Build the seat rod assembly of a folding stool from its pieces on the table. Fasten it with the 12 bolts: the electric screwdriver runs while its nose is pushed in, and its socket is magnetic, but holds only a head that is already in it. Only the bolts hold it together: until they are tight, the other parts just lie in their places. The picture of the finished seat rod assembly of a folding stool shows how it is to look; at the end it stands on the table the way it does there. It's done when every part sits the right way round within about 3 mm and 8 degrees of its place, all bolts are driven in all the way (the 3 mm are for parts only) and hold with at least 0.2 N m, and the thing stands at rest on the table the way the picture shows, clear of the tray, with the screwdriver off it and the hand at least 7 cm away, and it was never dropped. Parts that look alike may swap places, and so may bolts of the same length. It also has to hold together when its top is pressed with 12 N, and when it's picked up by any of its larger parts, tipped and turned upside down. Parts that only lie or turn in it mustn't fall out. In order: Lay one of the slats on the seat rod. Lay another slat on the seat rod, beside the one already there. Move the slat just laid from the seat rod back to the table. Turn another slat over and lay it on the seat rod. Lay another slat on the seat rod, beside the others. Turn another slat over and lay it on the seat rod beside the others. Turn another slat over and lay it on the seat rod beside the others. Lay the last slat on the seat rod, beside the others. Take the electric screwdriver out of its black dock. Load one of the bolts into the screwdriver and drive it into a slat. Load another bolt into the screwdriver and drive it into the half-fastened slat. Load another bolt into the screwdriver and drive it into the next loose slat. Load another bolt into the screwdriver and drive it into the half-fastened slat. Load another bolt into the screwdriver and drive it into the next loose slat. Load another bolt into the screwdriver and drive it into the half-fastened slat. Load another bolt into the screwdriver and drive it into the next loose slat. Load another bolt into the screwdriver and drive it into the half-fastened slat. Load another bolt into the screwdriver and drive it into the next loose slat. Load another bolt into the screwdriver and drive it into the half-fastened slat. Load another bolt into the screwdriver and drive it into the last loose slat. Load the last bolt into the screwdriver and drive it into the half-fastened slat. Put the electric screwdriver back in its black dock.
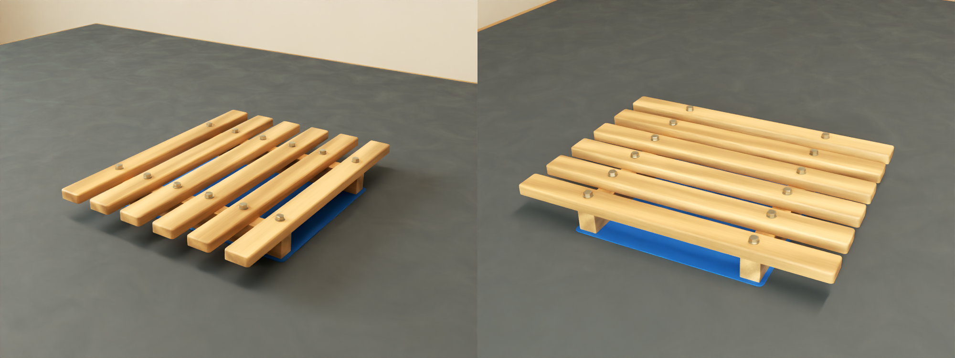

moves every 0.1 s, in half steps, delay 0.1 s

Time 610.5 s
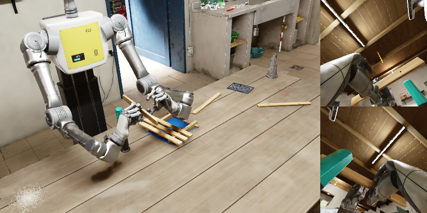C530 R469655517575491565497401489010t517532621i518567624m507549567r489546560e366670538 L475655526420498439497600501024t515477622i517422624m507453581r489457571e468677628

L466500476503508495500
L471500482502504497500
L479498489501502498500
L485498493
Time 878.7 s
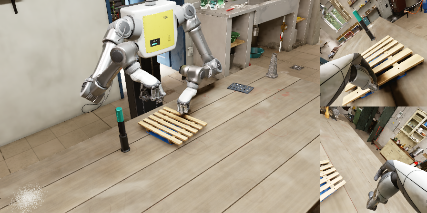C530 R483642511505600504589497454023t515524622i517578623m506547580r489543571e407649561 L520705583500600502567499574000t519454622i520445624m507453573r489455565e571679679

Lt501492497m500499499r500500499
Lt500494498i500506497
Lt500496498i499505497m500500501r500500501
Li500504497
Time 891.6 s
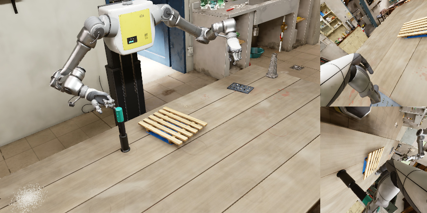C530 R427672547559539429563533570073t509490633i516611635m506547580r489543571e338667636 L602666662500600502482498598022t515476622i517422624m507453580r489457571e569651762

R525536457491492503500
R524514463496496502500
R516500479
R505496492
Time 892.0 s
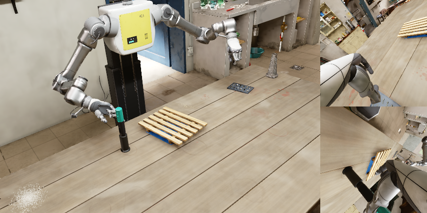C530 R432682539565534432556539573073t509490633i516611635m506547580r489543571e343669630 L602667661500600502482498598022t515476622i517422624m507453580r489457571e569651762

hold
hold
R499498502
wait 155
Rt500498500i501504499m500500502
Rt499491497i503513495m499507516r499500508
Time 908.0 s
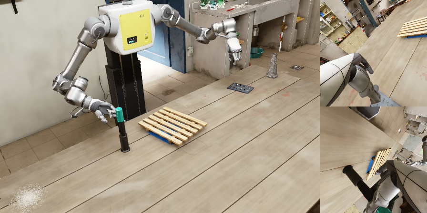C530 R432681538565534432556539573073t509490633i516611635m506547580r489543571e344669629 L602667662500600502482498598022t515476622i517422624m507453580r489457571e569651762

Rt498481491i505521489m498534537r498512531
Rt497476485i507526480m499571536r496553549
Rt498480486i506519484m501585515r498591531
Ri504510489m502562496r501582508
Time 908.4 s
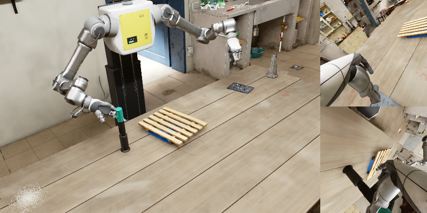C530 R432681538564534432556539573104t507472625i521631624m505578618r487556604e344669629 L602667662500600502482498598022t515476622i517422624m507453580r489457571e569651762

Rt500495495i502504495r503547490
Rm500510495r502517491
Rm500504498r501508494
Ri500501499
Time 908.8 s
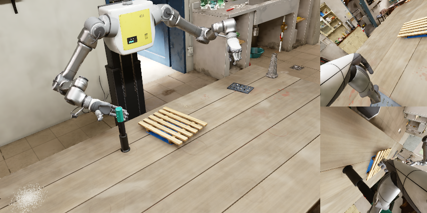C530 R432681538565534432556539573104t506461615i525642613m507640614r489638612e344669629 L602667662500600502482498598022t515476622i517422624m507453580r489457571e569651762

hold
hold
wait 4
R502498497
R510498488
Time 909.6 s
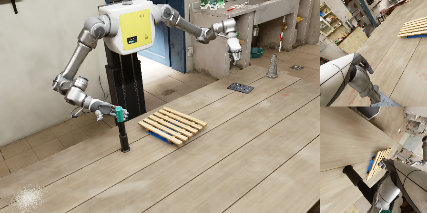C530 R432681538565534432556539573104t506461615i525643612m506643613r489643608e344669629 L602667662500600502482498598022t515476622i517422624m507453580r489457571e569651762

R521498475e526508474
R532498461
R539500451
R536498447
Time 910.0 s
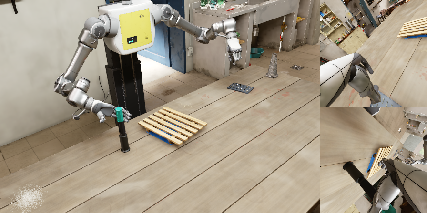C530 R437681533565534432556539573104t506461615i525643612m507643612r489643608e349670623 L602666662500600502482498598022t515476622i517422624m507453580r489457571e569650762

R534498451
R529498459
R522498469
R517498478
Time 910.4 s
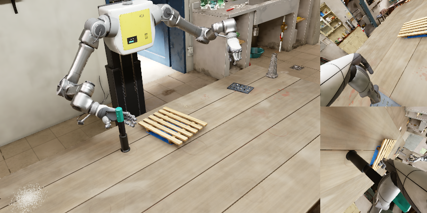C530 R444681523565534432556539573104t506461615i525643612m507643612r489643608e356669612 L602667662500600502482498598022t515476622i517422624m507453580r489457571e569650762

R514498483
R510498485
R506496487
R502498494
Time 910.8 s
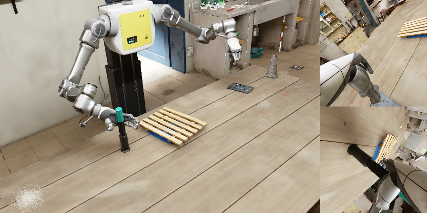C530 R448681517565534432556539573104t506461615i525643612m507643612r489643608e360669608 L602666662500600502482498598022t515476622i517422624m507453580r489457571e569650762

hold
R499498502
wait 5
Rt500503503i500497502
Rt503525515i500485507m500492504r499496503
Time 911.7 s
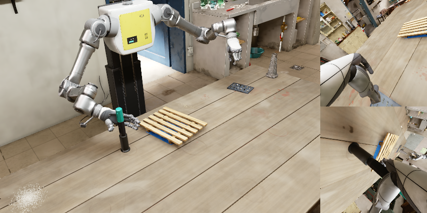C530 R449681516565534432556539573104t506461615i525643612m507643612r489643608e360668607 L602667662500600502482498598022t515476622i517422624m507453580r489457571e569650762

Rt510572523i500463507m499481507r498483509
Rt517608506i500456503m499464509r497464510
Rt518603485i500465497m499463505r498456504
Ri500482496m499474501r499464500
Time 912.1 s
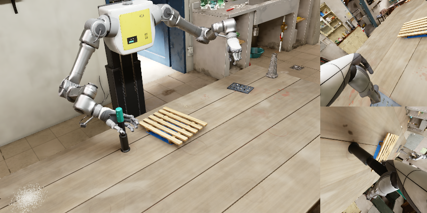C530 R449681516565534432556539573047t517545636i525601619m506615621r486616618e360668607 L602667662500600502482498598022t515476622i517422624m507453580r489457571e569650762

Rt506529483i500491496m500482498r500479496
Rt503513490r500489498
Rt503514490i500496498
Rt504515488
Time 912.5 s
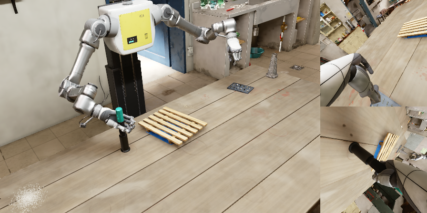C530 R449681516565534432556540573000t525580622i525591615m505591620r486586615e360668607 L602667661500600502482498598022t515476622i517422624m507453580r489457571e569650762

Rt504516487
Rt504518486i500495499
Rt505520483
Rt504517485i500495499m500489495r500489494
Rt504516487m500484492r501485491
Rt503514488m500485491r501486491
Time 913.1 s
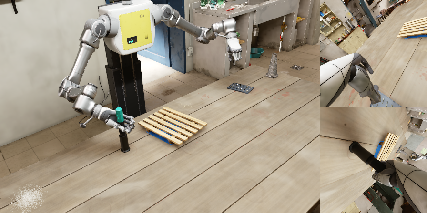C530 R449681515565533432556540572000t525581622i525591614m506590620r486585614e360668606 L602666661500600502482498598022t515476622i517422624m507453580r489457571e569650762

Rm500487490r501488490
Rm500489489r500489489
Rm500490488r500490489
Rm500492488r500492488
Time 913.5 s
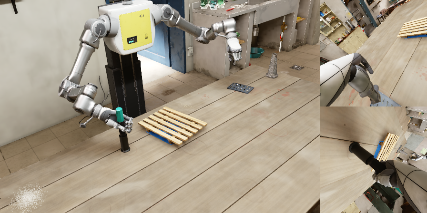C530 R449681516565534432556540573000t525581621i526592614m505569605r487564600e360668607 L602667662500600502482498598022t515476622i517422624m507453580r489457571e569650762

Rm500493488r500494488
Rm500493487r500494488
R498498506m500493487r500494487
Ri499494497m500500501r500495490
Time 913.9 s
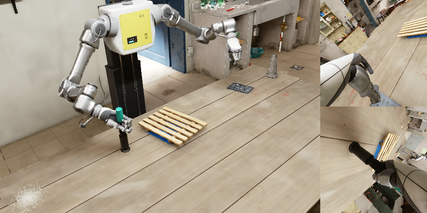C530 R449681516565534432556540573000t525581621i526592614m505559590r487555584e360668607 L602666662500600502482498598022t515476622i517422624m507453580r489457571e569650762

Ri499491494m500500499r500500499
Ri499490494m500500498r500500499
Rm500499497r500499498
Ri500489496m500499496r500499497
